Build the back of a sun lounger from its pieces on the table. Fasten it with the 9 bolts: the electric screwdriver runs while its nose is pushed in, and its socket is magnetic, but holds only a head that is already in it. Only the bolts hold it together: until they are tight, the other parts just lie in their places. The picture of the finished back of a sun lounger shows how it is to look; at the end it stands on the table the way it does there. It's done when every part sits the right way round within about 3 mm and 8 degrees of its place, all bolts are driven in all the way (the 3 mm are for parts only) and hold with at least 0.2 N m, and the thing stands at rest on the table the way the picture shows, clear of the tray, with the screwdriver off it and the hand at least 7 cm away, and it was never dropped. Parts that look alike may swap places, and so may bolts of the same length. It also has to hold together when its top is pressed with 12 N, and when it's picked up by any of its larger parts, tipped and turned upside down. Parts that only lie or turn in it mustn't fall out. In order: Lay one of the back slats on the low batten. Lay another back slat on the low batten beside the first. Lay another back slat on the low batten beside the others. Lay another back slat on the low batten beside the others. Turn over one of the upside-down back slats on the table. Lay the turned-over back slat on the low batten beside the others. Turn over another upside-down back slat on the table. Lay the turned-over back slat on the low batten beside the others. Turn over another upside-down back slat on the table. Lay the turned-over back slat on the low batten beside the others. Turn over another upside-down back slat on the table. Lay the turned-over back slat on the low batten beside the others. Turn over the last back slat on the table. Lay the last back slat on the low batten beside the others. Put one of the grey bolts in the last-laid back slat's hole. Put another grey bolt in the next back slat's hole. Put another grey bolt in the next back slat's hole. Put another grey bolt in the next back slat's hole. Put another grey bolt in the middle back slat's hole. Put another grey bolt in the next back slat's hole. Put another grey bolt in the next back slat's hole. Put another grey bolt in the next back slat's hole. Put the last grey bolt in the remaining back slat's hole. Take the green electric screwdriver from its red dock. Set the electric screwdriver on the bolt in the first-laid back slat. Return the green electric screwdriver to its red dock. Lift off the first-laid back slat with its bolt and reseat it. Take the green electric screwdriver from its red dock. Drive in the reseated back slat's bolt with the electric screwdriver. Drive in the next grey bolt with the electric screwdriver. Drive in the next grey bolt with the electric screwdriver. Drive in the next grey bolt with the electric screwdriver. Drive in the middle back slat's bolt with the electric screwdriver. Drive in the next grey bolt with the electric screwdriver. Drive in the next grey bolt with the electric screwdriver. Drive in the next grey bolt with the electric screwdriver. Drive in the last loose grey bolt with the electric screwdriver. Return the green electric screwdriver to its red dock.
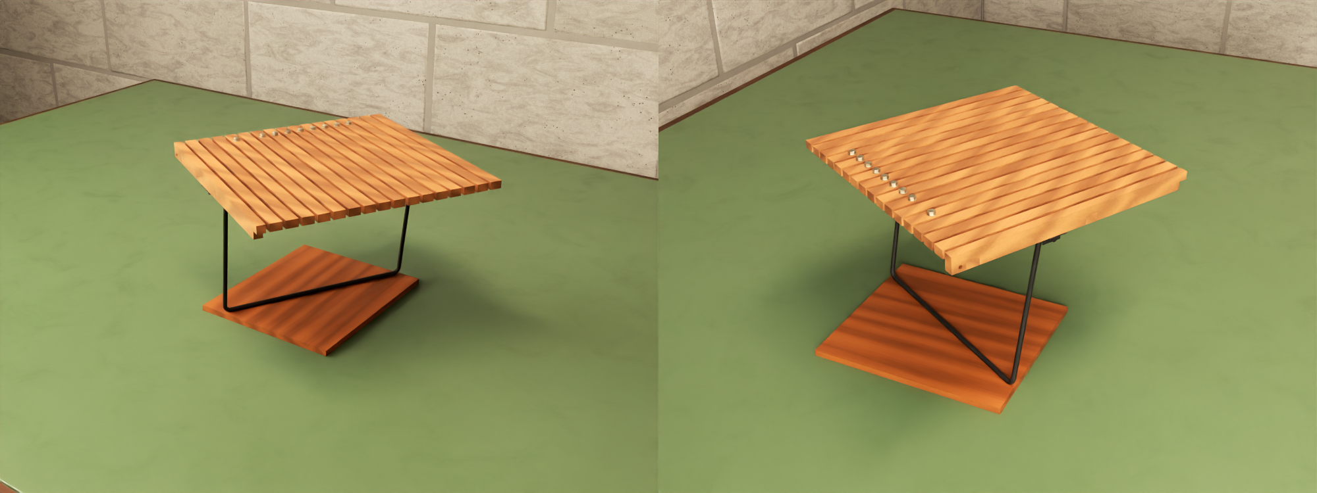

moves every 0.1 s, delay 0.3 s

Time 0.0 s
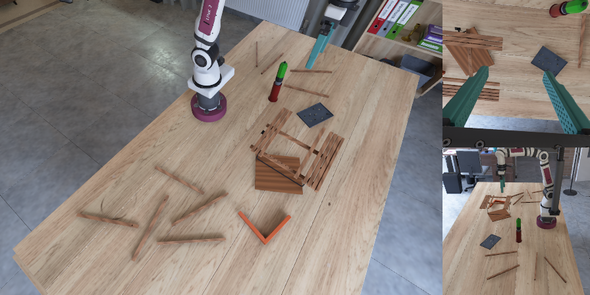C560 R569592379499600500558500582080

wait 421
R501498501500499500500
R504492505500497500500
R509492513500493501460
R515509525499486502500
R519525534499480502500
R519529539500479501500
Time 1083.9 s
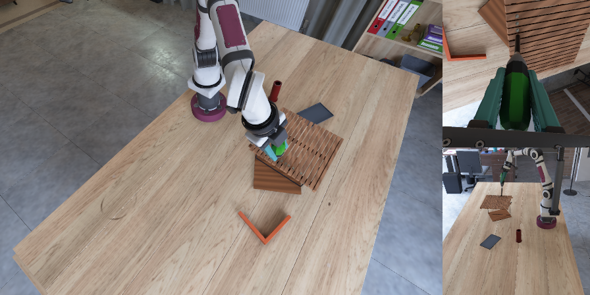C560 R537612310546588506566461564030

R505489503495500504500
R510487506492500508500
R514488508490500511500
R516489508489500511500
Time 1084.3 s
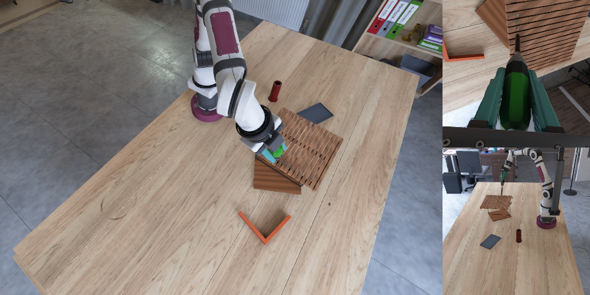C560 R537610309547588508565459564031

R516491507489500510500
R516493507490500510500
R515496506491500509500
R511497505493499506500
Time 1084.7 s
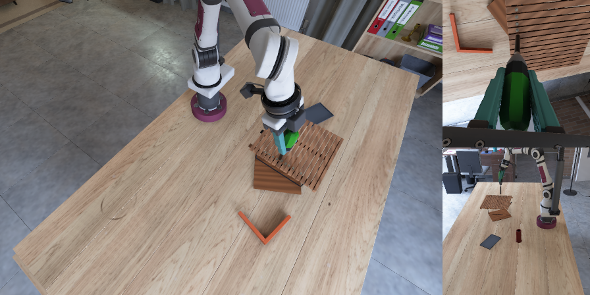C560 R543606313533594493570481569031

R507497504495499503500
R503498503498500502500
R501500502
R501500501500500500500
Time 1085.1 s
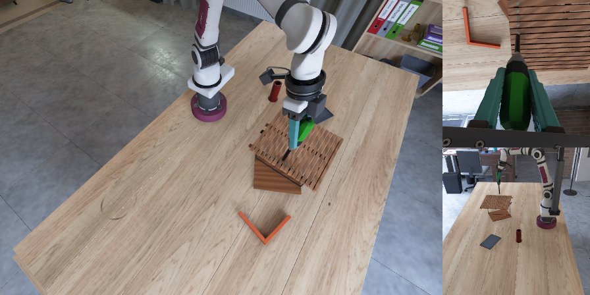C560 R549604315521596481571498570031

hold
hold
hold
hold
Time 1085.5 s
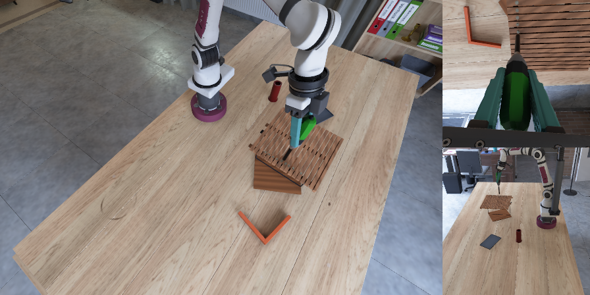C560 R549604316520596480571500570031

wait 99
R500501501
R499504502
R499505502
R499504501
R499503501
R499503500
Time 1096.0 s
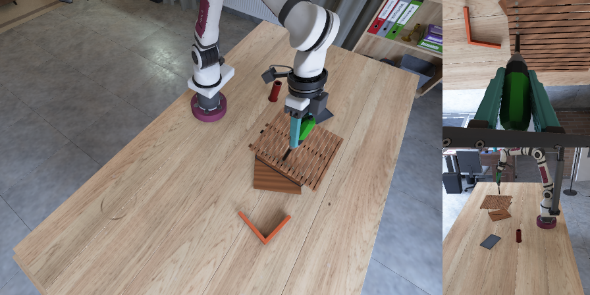C560 R549605316520596480571500570031

R500501500
R500500501
hold
hold
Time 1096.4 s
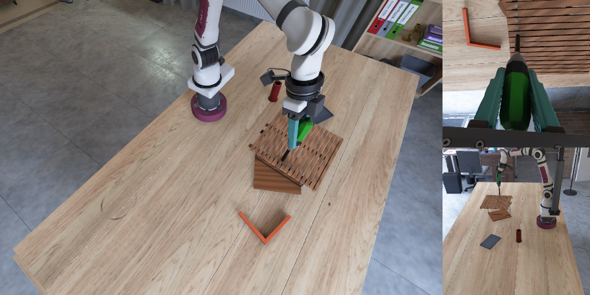C560 R549607316520596480571500570031

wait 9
R500499499
hold
hold
hold
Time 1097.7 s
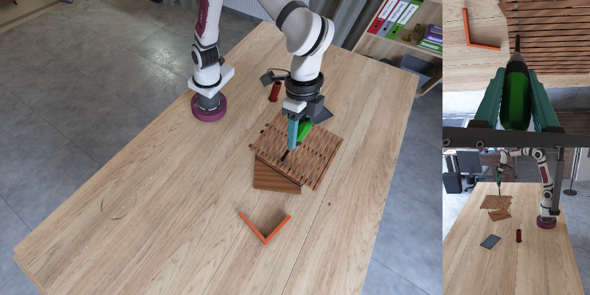C560 R549607316520596480571500570031

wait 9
R500501500
R500502501
hold
R499500500
R499500500500500500500
